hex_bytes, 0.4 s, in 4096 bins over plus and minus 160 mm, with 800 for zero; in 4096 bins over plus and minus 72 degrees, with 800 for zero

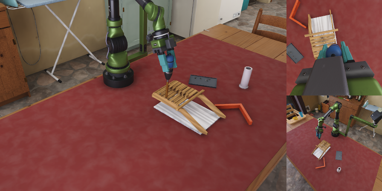R 113 526 945, 28 91 -31, -70 -3 -72, 40. Camera 771, 0 58 82, 100 -1 0

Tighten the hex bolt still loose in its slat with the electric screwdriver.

7FA7FC81F800800800ACF
